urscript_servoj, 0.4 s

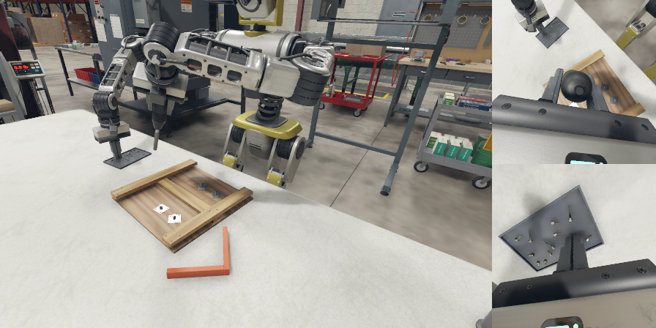R joints 84 63 -114 93 85 -61 -48, 423 -361 21, 0 0 -100, 99 -15 0, 2. L joints 85 20 -74 77 118 -84 -85, 448 -31 281, -32 -57 -76, -66 71 -26, 36. Torso joints 403. Base. Camera 857 522 481, -73 -49 -48, -58 82 4
servoj([1.4618, 1.0931, -1.9869, 1.6273, 1.4824, -1.0673, -0.8454]) # right
rq_move(251) # right
servoj([1.4889, 0.3525, -1.2967, 1.3362, 2.0667, -1.4576, -1.4904]) # left
rq_move(172) # left
set_torso([0.403])
set_base([0.000, 0.000, 0.0000])

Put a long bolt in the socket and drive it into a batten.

servoj([1.4926, 1.0535, -1.9082, 1.5534, 1.6442, -1.1586, -0.7125]) # right
rq_move(254) # right
servoj([1.4895, 0.3533, -1.2956, 1.3359, 2.0683, -1.4582, -1.4911]) # left
rq_move(195) # left
set_base([0.000, 0.000, 0.0001])
